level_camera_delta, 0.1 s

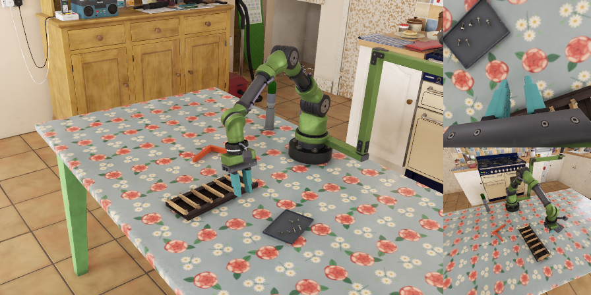R 78 724 1210, 16 97 -17, -87 6 -48, 27. Camera 814, 1 43 90, 100 -2 0

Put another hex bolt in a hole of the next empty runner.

R544505468509500502500
